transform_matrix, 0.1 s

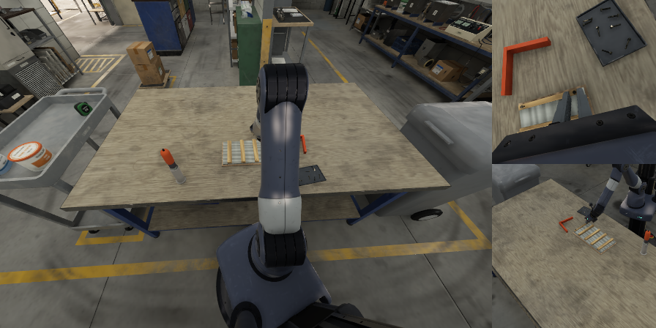R 435 -265 43, -14 -49 -86, -93 36 -6, 14. Base. Camera 9 122 688, 55 -25 -80, -42 -91 0
matrix: -0.337 -0.931 -0.140 0.435 -0.792 0.360 -0.493 -0.265 0.509 -0.055 -0.859 0.043; gripper: 0.014
base: 0.000 0.000 0.000

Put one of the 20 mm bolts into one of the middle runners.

matrix: -0.344 -0.925 -0.159 0.430 -0.794 0.377 -0.477 -0.269 0.502 -0.038 -0.864 0.060
